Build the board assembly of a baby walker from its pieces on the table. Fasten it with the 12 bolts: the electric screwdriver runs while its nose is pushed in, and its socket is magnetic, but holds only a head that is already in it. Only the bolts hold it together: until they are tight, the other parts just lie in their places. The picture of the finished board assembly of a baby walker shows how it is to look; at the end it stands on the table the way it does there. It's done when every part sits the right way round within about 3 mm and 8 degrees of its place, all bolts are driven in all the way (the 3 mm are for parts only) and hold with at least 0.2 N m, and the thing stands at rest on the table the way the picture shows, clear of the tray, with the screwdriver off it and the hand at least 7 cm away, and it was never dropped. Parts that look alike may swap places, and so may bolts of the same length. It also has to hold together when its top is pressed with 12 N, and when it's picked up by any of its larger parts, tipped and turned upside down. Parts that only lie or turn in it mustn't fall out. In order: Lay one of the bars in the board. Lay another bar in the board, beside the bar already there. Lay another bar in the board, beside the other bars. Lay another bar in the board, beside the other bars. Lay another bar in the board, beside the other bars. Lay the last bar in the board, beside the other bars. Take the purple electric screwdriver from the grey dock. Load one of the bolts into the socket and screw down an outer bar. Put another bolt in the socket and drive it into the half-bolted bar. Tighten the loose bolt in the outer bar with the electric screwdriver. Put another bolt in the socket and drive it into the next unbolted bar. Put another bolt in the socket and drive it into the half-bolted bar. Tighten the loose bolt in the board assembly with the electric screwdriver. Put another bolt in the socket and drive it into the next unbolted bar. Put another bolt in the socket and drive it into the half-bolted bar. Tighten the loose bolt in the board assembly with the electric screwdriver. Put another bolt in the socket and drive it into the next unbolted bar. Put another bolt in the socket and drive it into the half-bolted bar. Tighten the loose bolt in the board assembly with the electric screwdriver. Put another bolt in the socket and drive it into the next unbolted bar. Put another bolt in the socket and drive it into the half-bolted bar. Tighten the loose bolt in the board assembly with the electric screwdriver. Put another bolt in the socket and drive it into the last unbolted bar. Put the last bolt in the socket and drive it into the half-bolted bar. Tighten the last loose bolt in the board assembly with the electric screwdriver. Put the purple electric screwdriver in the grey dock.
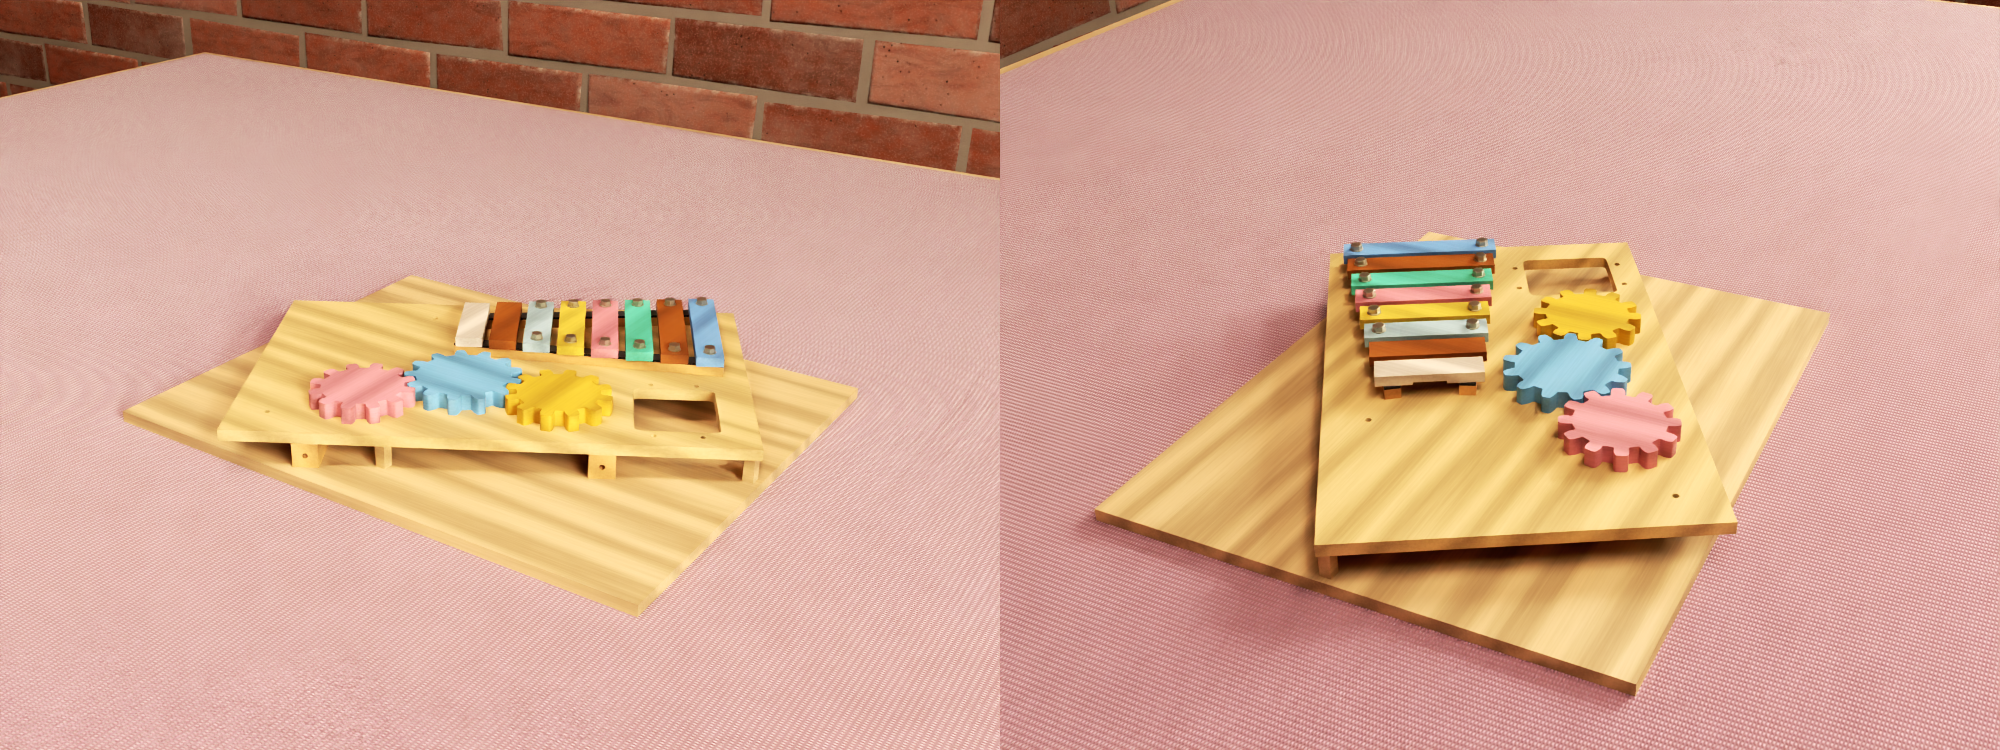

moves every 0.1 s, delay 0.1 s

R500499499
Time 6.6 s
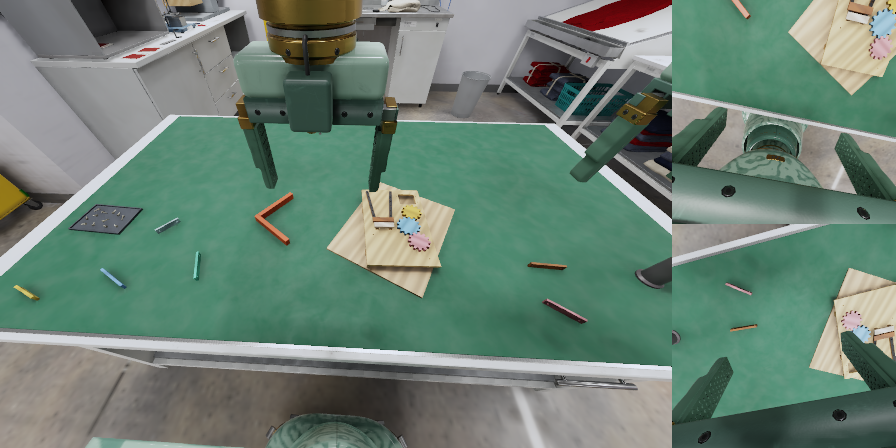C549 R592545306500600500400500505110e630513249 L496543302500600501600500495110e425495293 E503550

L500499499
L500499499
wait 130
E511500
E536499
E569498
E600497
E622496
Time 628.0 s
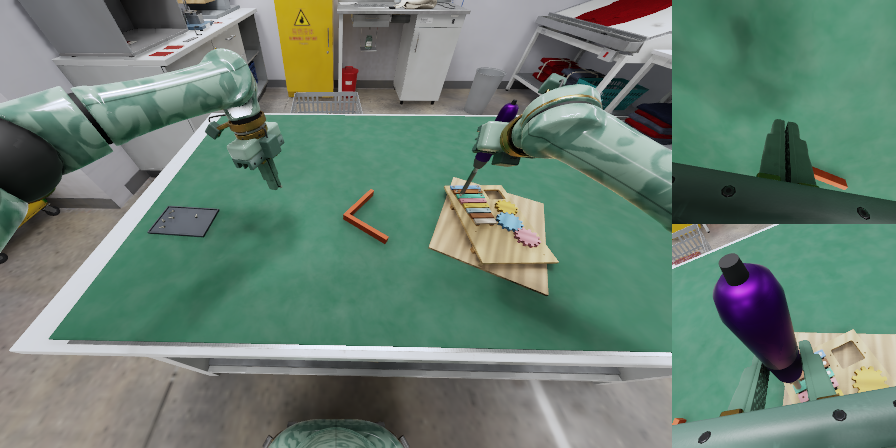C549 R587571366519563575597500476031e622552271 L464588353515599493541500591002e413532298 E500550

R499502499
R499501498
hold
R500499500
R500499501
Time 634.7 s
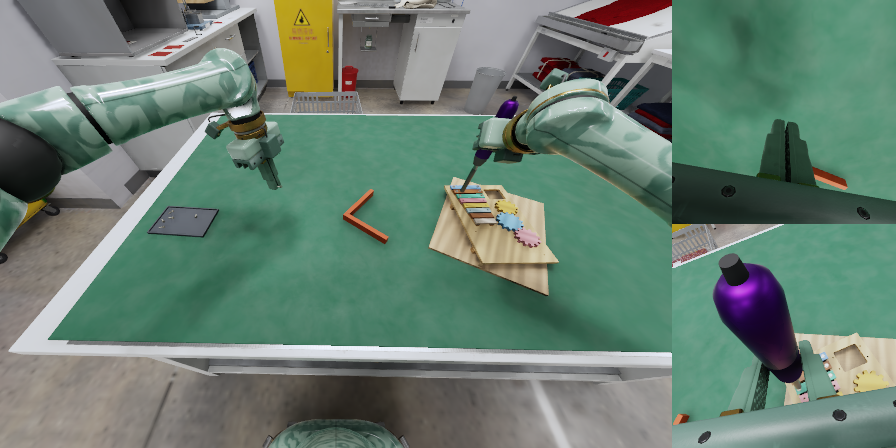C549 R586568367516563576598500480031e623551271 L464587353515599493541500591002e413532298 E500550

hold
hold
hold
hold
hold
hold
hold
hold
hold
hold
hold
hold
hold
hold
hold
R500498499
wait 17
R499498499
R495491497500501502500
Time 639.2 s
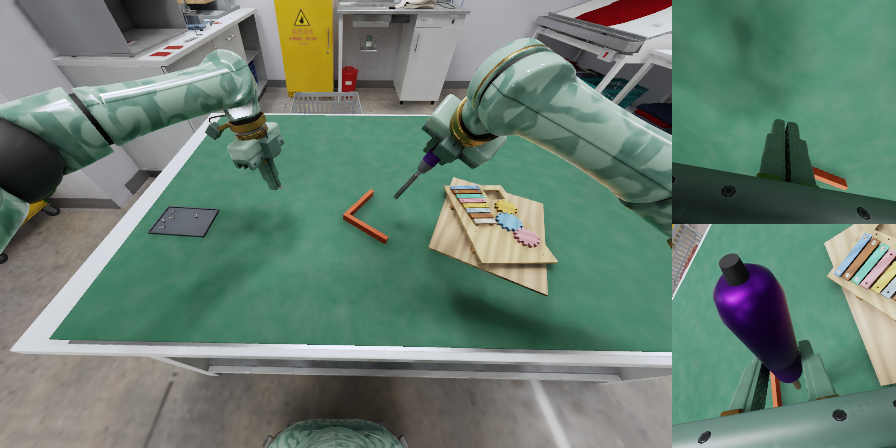C549 R547566350502577564571544445031e607547288 L464588353515599493541500591002e413533298 E500550

R451502482503512520500
R452504482504512519500
R452505482506512519500
R453506483507513519500
R455507485508512518500
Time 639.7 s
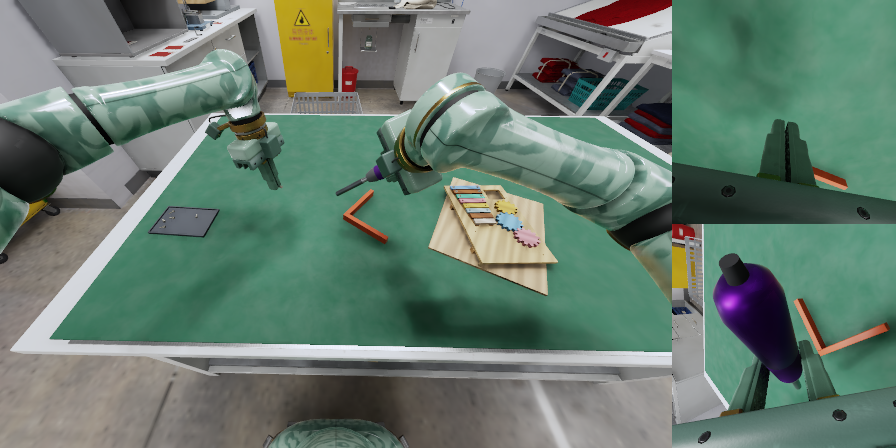C549 R523568342491571569539567437031e597550294 L464588353515599493541500591002e413533298 E500550

R458508489508510515500
R462508493506508511500
R470507500504505507500
R478505504
R489502503
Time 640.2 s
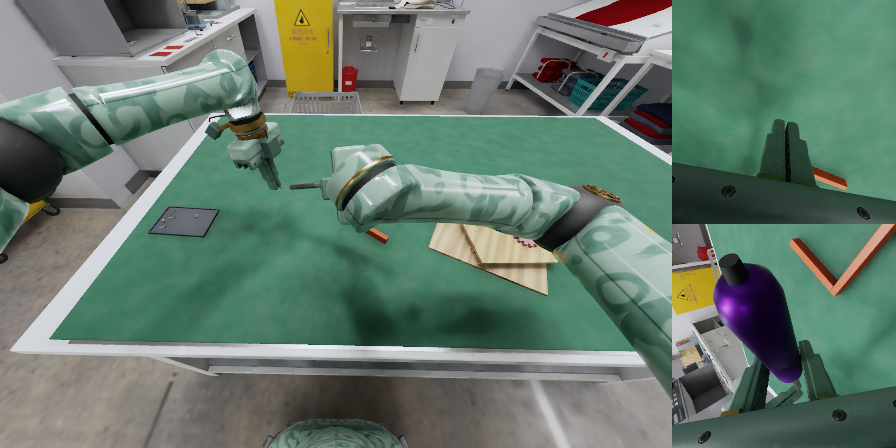C549 R502573338488560579510580441031e578557299 L464588353515599493541500591002e413533298 E500550

hold
hold
hold
R500499500
hold
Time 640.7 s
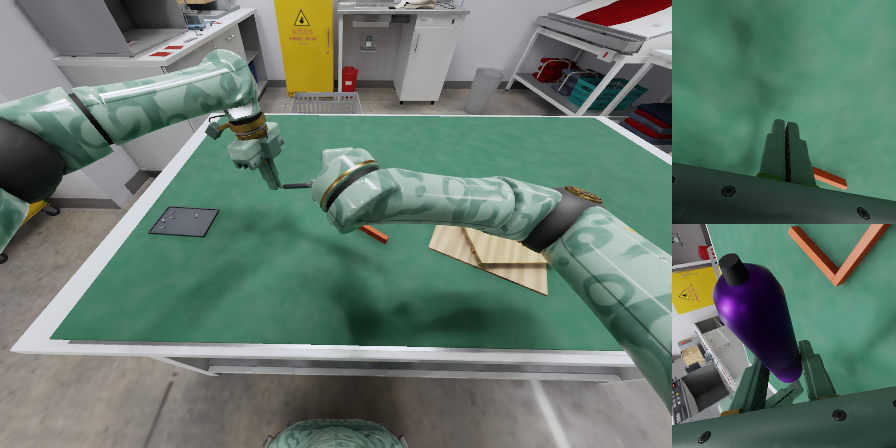C549 R499574339487559579509580441031e576557299 L464588353515599493541500591002e413533298 E500550

hold
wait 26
R499500500
R496503503
R494503504
R495501502 L500498499
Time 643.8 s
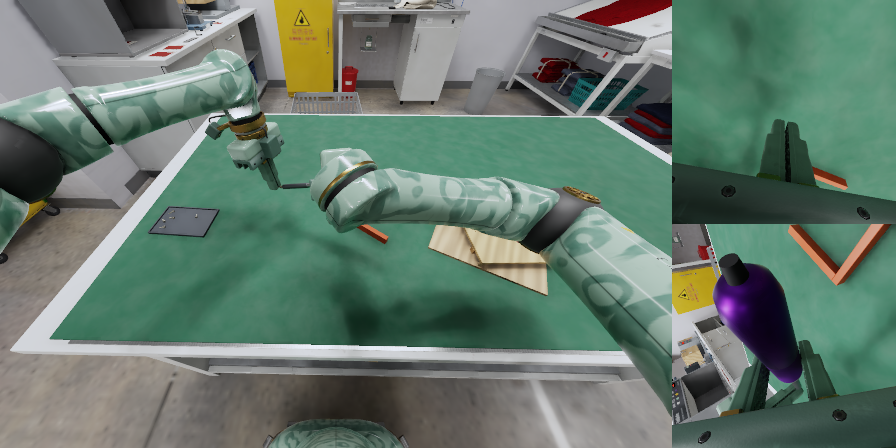C549 R498575340488559579509580441031e574558300 L464588353515599493541500591002e413533298 E500550

R498499501 L500498499
R500499501
R501501501
R500502499
R499501498
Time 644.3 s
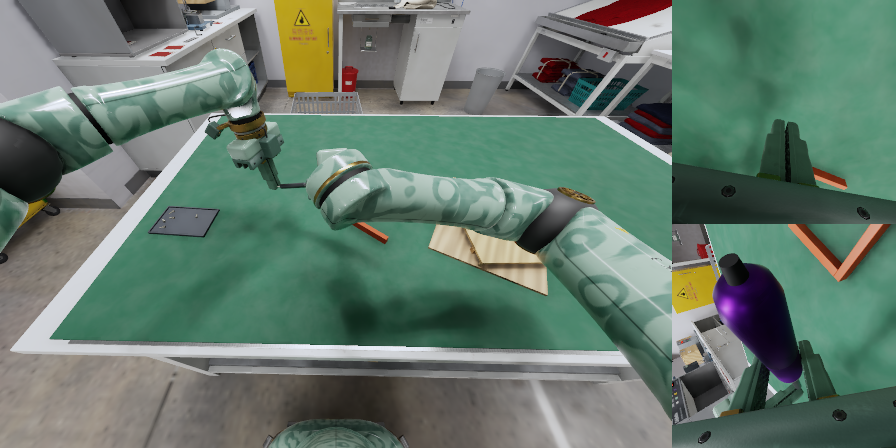C549 R497575341487559579510580441031e574558299 L464588353515599494541500591002e413532298 E500550

R499499498
R499498499
R499498501
R500500502
R501502501
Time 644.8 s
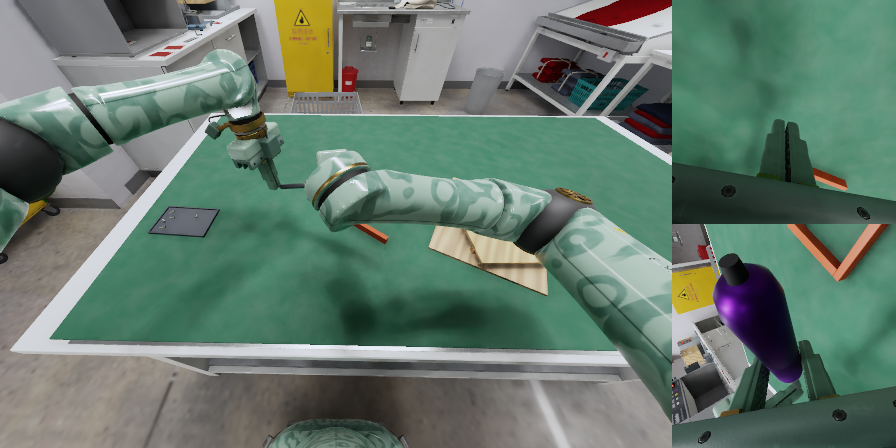C549 R496575341487559579509580441031e574558300 L464588353515599494541500591002e413532298 E500550

R501502499
R500501498
R498500498
R498498500
hold
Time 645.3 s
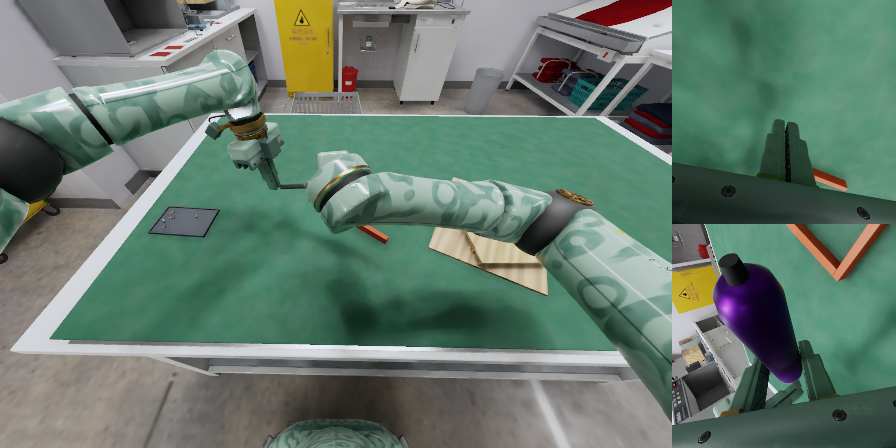C549 R496576341487559580509581442031e574558299 L464588353515599493541500591002e413533298 E500550

R500500501
hold
hold
hold
hold
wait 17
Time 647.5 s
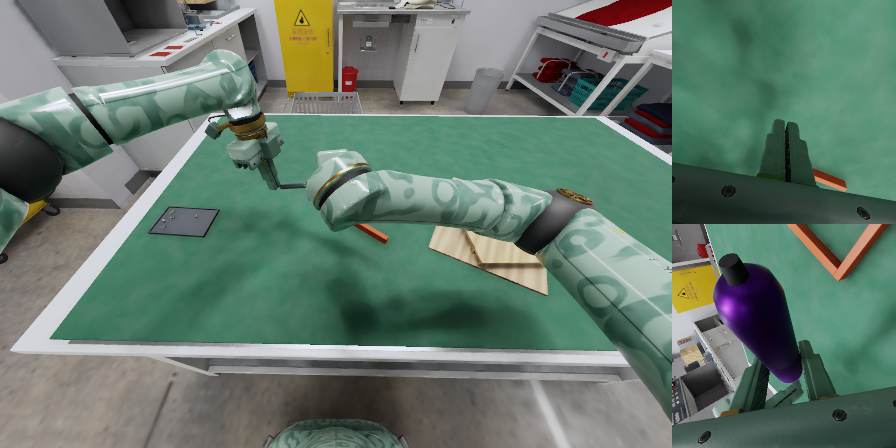C549 R496576341487559580509581442031e574558299 L464588353515599494541500591002e413533298 E500550

hold
R499500500
R497499501
R496499502
R496499503
R497500502
hold
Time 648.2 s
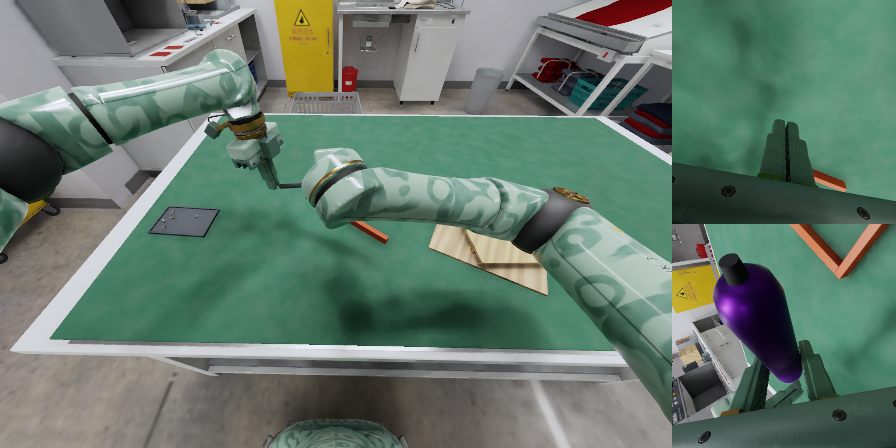C549 R495576342487560579510580441031e573558300 L464588353514599494541500591001e413532298 E500550

R499499500
R500498499
R501498499
R502498499
hold
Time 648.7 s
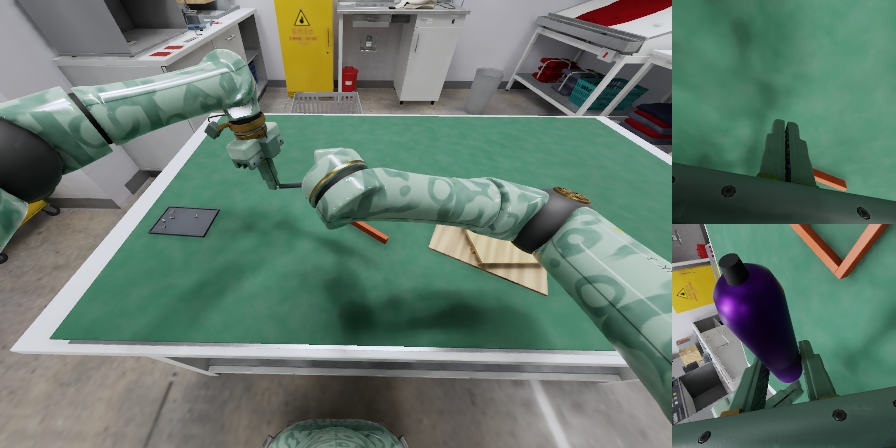C549 R496575342487560579510580441031e573558300 L464588353515599494541500591002e413532298 E500550

R500499499
R500499499
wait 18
R501498499
R502498499
hold
R501498499
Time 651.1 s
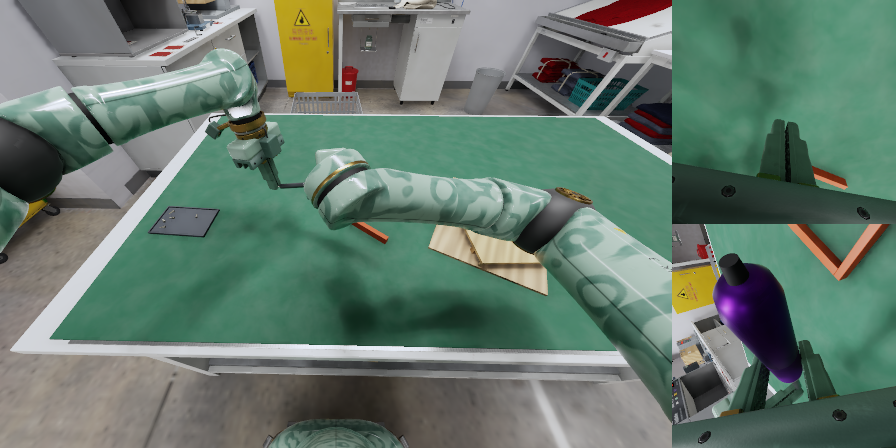C549 R496575341487559579510580441031e574558300 L465588353515599493541500591002e413532298 E500550

hold
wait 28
R499499500
L499500499500500501514
L500500499500501500506
L501499499500501500493
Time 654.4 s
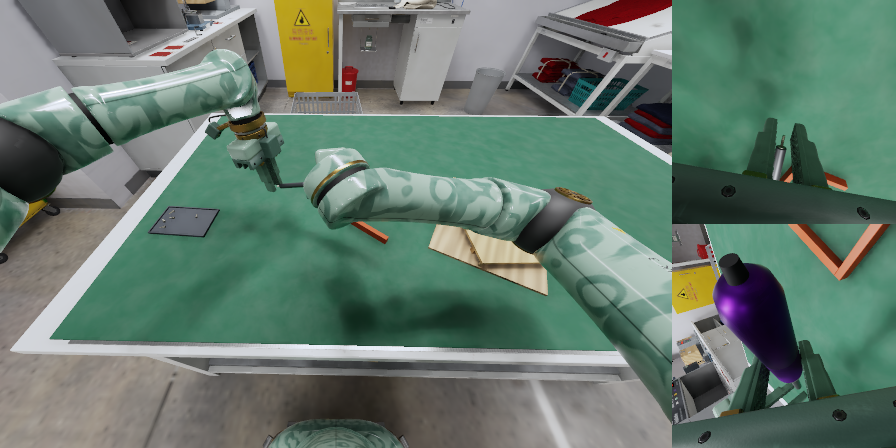C549 R496575342487559579509580441031e573558300 L464588353515599493541500591005e413533298 E500550

R500499499 L500499499500500500500
R505497497 L495500501
R515493493 L485501504501501500500
R525490492498498497500 L475502505501504501500
R534488496496495492500 L465504503502510502500
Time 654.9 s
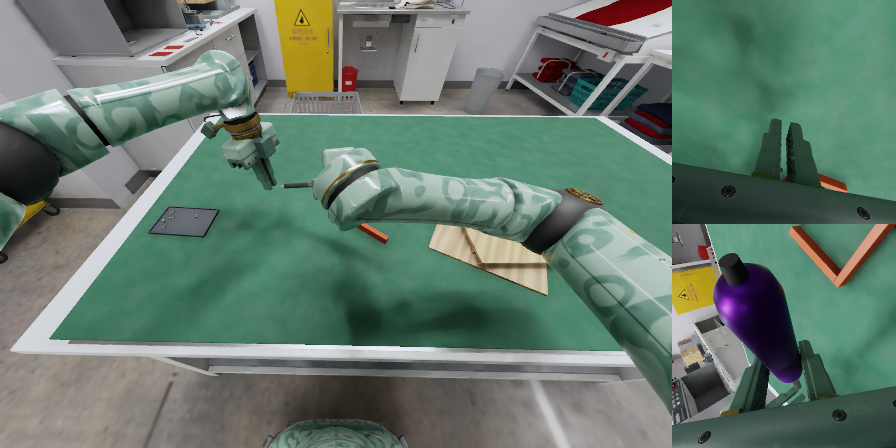C549 R500574340487560579510580441031e576558299 L460588354515599493543500590007e412533298 E500550

R542487502494492488500 L458506501502515504500
R547486507492489484500 L452506500503518505500
R551485511492488482500 L451508500503519504500
R552484514493488481500 L452513499503519504500
R553484515494488480500 L452517499504519504500
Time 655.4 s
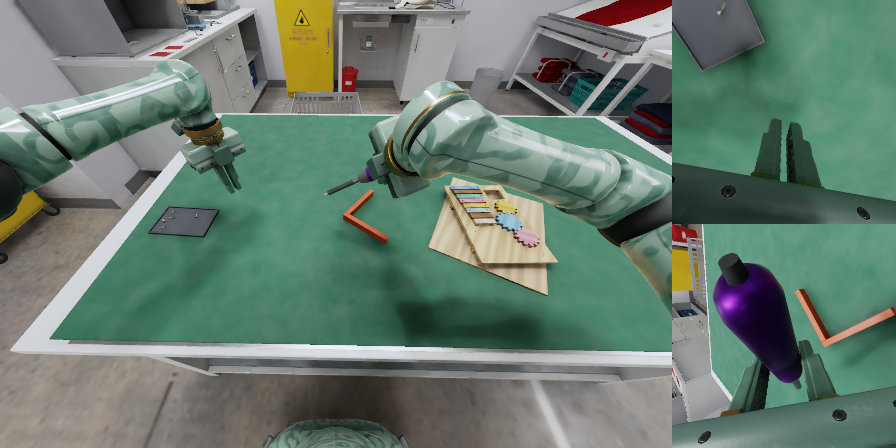C549 R528566344493574567546562437031e599547293 L432594355505600495571500570007e399538292 E500550

R552487514496488480500 L453517500504518503500
R552489513498488480500 L453518501504517503500
R552491513499488479500 L457520502504516503500
R551492513501488479500e519502486 L464519501503515503500
R550492514503487479500 L473515500503512502500e490505492
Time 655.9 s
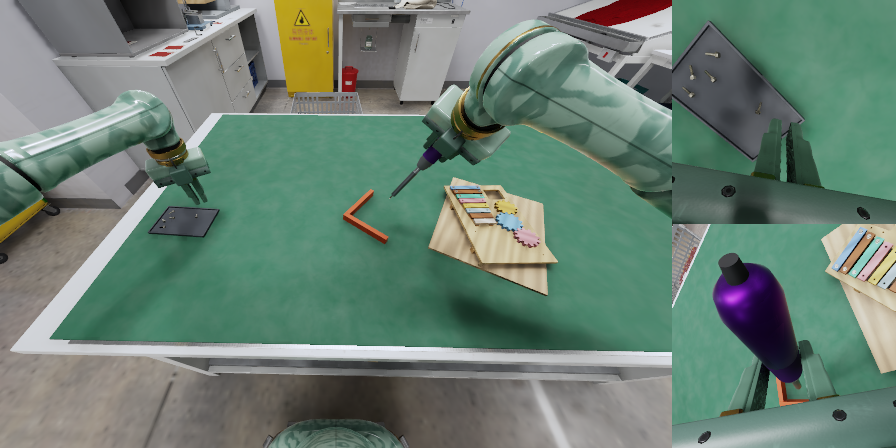C549 R556561352507577564579534450031e612543284 L408604356499600501590500544007e390545285 E500550

R550494515504487479500 L483509499502507501500
R552495515506487480500
R549499514506488481500 L499500499
R543502514506489483500 L500499500501500500500
R531506510505492488500
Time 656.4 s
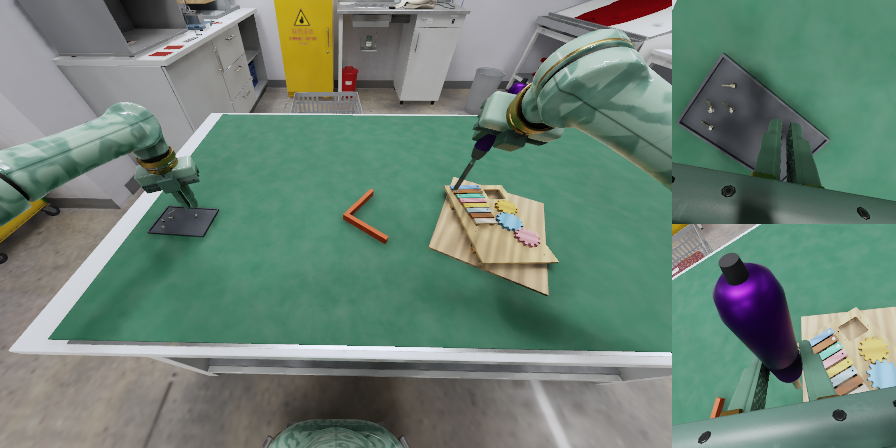C549 R581560360517567572595507470031e621546275 L404607355499600503592500538007e388545283 E500550

R515514504503496494500
R504515500
R500508499
R499501499
R499499499501500500500
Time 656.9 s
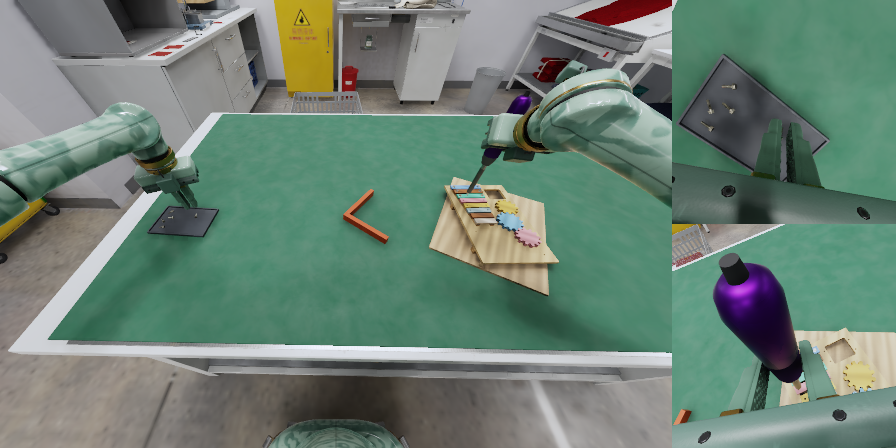C549 R587566362519563575597500476031e625549269 L404607355499600504592500538007e388545283 E500550

hold
hold
hold
hold
hold
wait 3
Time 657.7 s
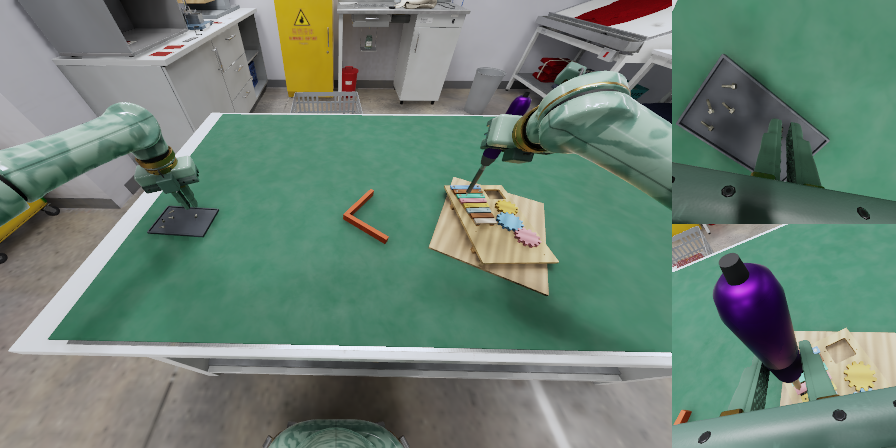C549 R587566362519563576597500476031e625550269 L404607355499600504592500538007e388545283 E500550

hold
hold
hold
hold
hold
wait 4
